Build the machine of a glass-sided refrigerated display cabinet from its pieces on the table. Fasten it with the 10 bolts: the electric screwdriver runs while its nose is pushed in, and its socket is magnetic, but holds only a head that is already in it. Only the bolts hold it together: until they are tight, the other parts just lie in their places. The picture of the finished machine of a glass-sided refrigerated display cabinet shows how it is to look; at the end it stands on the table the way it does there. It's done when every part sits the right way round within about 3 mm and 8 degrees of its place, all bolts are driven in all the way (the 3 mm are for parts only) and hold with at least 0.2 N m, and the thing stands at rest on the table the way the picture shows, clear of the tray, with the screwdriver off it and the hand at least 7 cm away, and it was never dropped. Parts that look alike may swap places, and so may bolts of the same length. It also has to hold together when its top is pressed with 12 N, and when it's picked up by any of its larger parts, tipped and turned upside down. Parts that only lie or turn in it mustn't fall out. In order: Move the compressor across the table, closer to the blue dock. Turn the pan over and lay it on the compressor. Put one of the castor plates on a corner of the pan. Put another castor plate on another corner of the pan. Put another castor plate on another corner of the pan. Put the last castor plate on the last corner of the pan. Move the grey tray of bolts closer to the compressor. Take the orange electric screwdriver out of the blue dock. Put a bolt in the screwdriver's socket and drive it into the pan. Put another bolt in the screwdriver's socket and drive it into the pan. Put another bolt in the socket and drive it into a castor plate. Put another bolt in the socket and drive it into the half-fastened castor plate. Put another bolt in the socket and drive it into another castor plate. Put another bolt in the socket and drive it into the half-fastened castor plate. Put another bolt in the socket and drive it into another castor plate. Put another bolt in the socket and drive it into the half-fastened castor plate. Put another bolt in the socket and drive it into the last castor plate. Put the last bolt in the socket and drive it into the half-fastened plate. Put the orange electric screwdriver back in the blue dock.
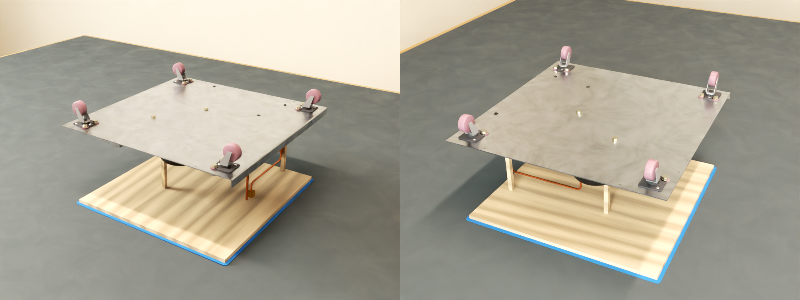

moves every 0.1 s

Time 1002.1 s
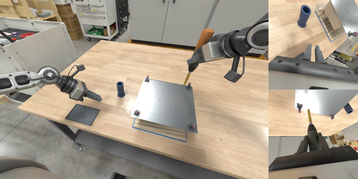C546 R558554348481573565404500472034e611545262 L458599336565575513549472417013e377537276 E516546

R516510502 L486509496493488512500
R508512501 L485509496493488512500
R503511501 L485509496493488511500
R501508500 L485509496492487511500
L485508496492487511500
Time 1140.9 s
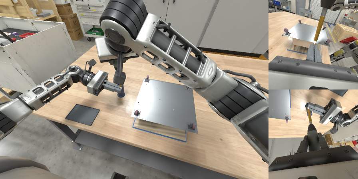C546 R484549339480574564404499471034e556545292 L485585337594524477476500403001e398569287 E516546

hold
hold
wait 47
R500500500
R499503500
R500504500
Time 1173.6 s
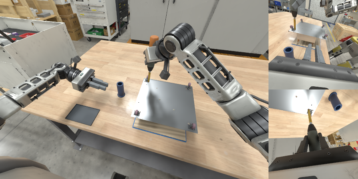C546 R518565363480572566404500472034e574559283 L468583341594525477476501403013e393565286 E516546

hold
R500504500
hold
R500504500
hold
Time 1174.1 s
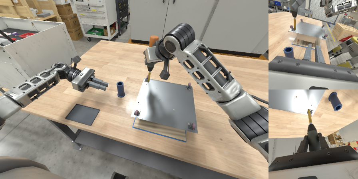C546 R518565363480572566404500472034e574560283 L468583341594525477476501403013e393565286 E516546

hold
R500504500
hold
hold
R500504500
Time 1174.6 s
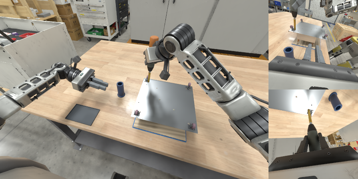C546 R518565363480572566404500472034e574560283 L468583341594525477476501403013e393565286 E516546

hold
R500504500
hold
R500505500
hold
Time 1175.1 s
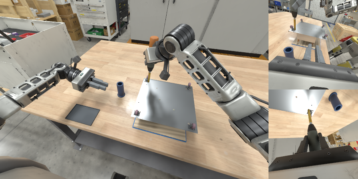C546 R518565363480572566404500472034e574560283 L468583341594525477476501403013e393565286 E516546

hold
hold
hold
hold
hold
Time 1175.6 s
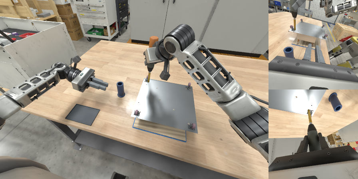C546 R518565363480572566404500472034e574560283 L468583341594525477476501403013e393565286 E516546

R500505500
hold
hold
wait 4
R500502500
R500498500
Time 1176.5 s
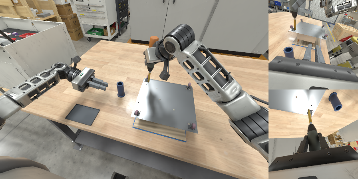C546 R518565363480572566404500472034e574560283 L468583341594525477476501403013e393565286 E516546

R500494500
R500492500
R500485500
R500477499
R500480499
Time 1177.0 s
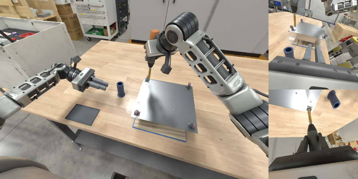C546 R518558363481573565404499472034e573556285 L468583341594525477476501403013e393565286 E516546

R500485500
R500490500
hold
hold
R500499500
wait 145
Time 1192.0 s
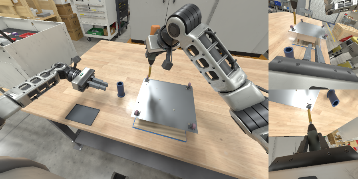C546 R518556363481573565404499472034e573554286 L468583341594525477476500403013e393565285 E516546

R499495499
R498490499
R491490497500498500500
R481496495500495500500
R471504492500492500500
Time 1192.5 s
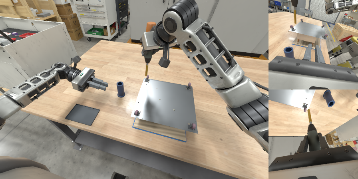C546 R512553362477573564406499467034e571553287 L468583341594525477476500403013e393565285 E516546

R464511490500490500500
R461514489500490500500
R461514488500490500500
R465512489500491500500
R471511491500492500500
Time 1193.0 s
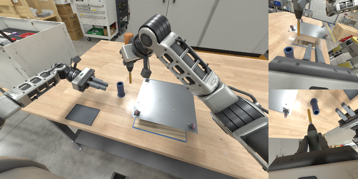C546 R492561356466574559413500451034e562556287 L468583341594525477476500403013e393565285 E516546

R478508493500494500500
R484505494500496500500
R490502497500497500500
hold
R500499499
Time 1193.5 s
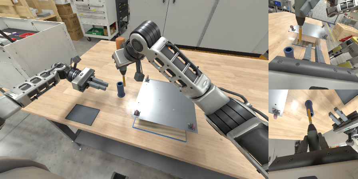C546 R486563354463574556416500446034e558557287 L468583341594525477476500403013e393565285 E516546

hold
hold
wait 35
R500499500
R498499504
R495500508
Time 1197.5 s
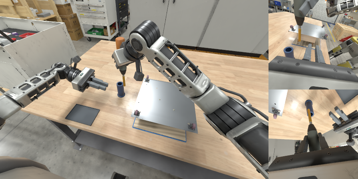C546 R485563355463574556416500446034e558557287 L468583341594525477476500403013e393565286 E516546

R491501514
R487502520501500501500
R486506522
R487512520
R492519513
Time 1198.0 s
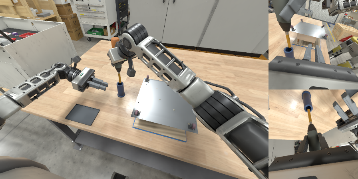C546 R479568366463574556416499446034e549553289 L468583341594525477476500403013e393565285 E516546

R497525505
R500528500
R501529500
R501528500
R500525500
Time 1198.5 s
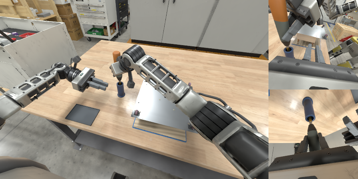C546 R478584366463574557416499446034e548560286 L468583341594525477476500403013e393565285 E516546

R500519499
R500514499
R500507499
hold
hold
hold
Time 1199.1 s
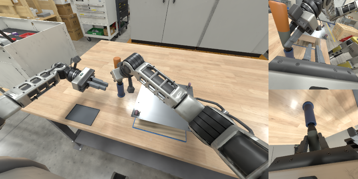C546 R478590366463574557416499446034e548563284 L468583341594525477476500403013e393565285 E516546

hold
R500499500
R500501500e503499501
R500502500
R501503500
R500503499
